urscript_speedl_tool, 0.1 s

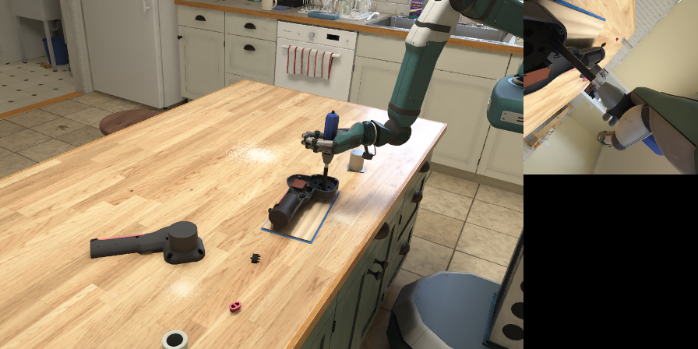R 144 469 1088, -92 0 40, -40 2 -92, 20, tips 15 29 125, 24 64 125, 6 64 125. Base. Camera 653, 2 47 88, 100 -4 0

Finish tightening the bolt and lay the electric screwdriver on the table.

speedl(in_tool([0.001, 0.001, -0.033, -0.06, 0.00, 0.00]), a=5)
rq_move(202)
set_thumb([0.000, 0.000, 0.000])
set_index([0.000, 0.000, 0.000])
set_middle([0.000, 0.000, 0.000])
set_base([0.000, 0.000, 0.00])
